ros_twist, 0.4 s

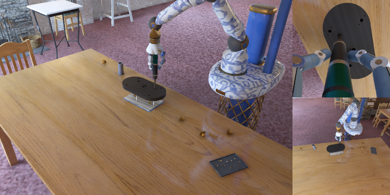R 388 -317 244, 1 0 -100, 72 -70 1, 28, tips 0 -29 147, 18 11 147, -14 8 147. Base. Camera 1389 662 933, -58 -61 -54, -72 69 0

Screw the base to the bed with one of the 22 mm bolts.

twist: {linear: {x: 0.000, y: 0.000, z: -0.008}, angular: {x: 0.00, y: 0.00, z: 0.00}}
gripper: {position: 0.000}
thumb: {thumb_x: 0.000, thumb_y: 0.049, thumb_z: -0.022}
index: {index_x: -0.058, index_y: -0.034, index_z: -0.037}
middle: {middle_x: 0.053, middle_y: -0.030, middle_z: -0.040}
cmd_vel: {linear: {x: 0.000, y: 0.000}, angular: {z: 0.000}}
